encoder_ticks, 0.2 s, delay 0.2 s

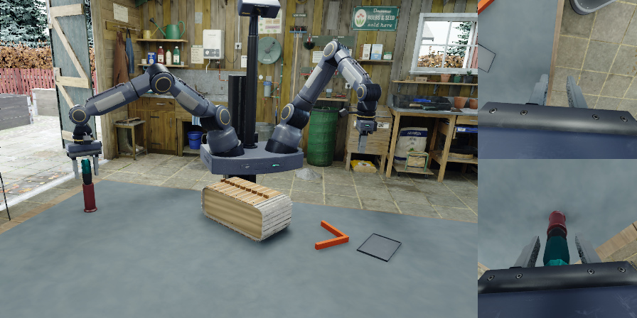R joints 52 42 -42 61 27 67 -109, 221 -737 149, 4 1 -100, 36 -93 0, 58. L joints 5 20 -2 97 -22 63 66, 453 299 251, -1 0 -100, -88 47 1, 30. Torso joints 533. Base. Camera 1531 -574 567, -91 30 -28, 31 95 3
2639,2521,1575,2742,2360,2806,806,58,2104,2277,2030,3150,1799,2759,2800,30,533,0,0,2048

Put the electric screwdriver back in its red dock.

2630,2501,1570,2740,2348,2826,813,58,2104,2277,2030,3150,1799,2759,2800,30,533,0,0,2048
